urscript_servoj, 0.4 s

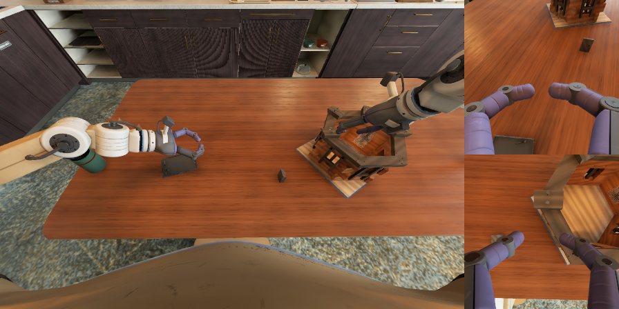R joints 138 56 -122 131 -72 -1 -109, 399 -339 259, 42 0 -91, 1 -100 0, 43, tips 0 -30 146, 0 29 147. L joints 55 54 -66 118 -33 -6 158, 418 100 180, 36 -79 -50, -91 -41 0, 15, tips 0 16 130, 0 -15 131. Torso joints 484. Base. Head 0 55. Camera 94 0 582, 57 0 -82, 0 -100 0
servoj([2.4003, 0.9860, -2.1266, 2.2873, -1.2518, -0.0088, -1.9033]) # right
rq_move(169) # right
set_thumb([0.000, -0.030, 0.146]) # right
set_index([0.000, 0.029, 0.147]) # right
servoj([0.9583, 0.9453, -1.1592, 2.0524, -0.5794, -0.0968, 2.7655]) # left
rq_move(225) # left
set_thumb([0.000, 0.016, 0.130]) # left
set_index([0.000, -0.015, 0.131]) # left
set_torso([0.484])
set_base([0.000, 0.000, 0.0000])
set_head([-0.0001, 0.9611])

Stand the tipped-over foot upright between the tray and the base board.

servoj([2.4014, 0.9929, -2.1279, 2.2880, -1.2523, -0.0092, -1.9082]) # right
rq_move(168) # right
set_index([0.000, 0.030, 0.146]) # right
servoj([0.9658, 0.9382, -1.1604, 2.0546, -0.5894, -0.1070, 2.7731]) # left
rq_move(226) # left
set_thumb([0.000, 0.016, 0.129]) # left
set_base([-0.005, -0.025, -0.1061])
set_head([0.0015, 0.9611])
